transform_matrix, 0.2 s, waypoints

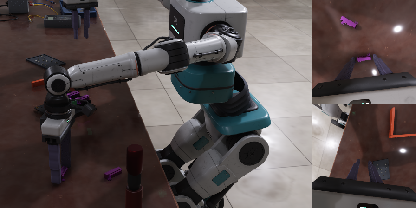R 451 -346 127, 1 -1 -100, 96 28 0, 32. L 570 490 16, 0 0 -100, 35 94 0, 72. Base. Camera 589 1675 758, -20 -88 -42, -98 21 4
right matrix: -0.277 0.961 0.006 0.451 0.961 0.277 -0.009 -0.346 -0.010 0.003 -1.000 0.127; gripper: 0.032
left matrix: -0.935 0.354 0.000 0.570 0.354 0.935 0.001 0.490 0.000 0.001 -1.000 0.016; gripper: 0.072
base: 0.000 0.000 0.000

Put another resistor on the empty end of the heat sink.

right matrix: -0.277 0.961 0.006 0.451 0.961 0.277 -0.009 -0.345 -0.010 0.003 -1.000 0.127
left matrix: -0.935 0.354 0.001 0.570 0.354 0.935 0.001 0.491 0.000 0.002 -1.000 0.017; gripper: 0.038
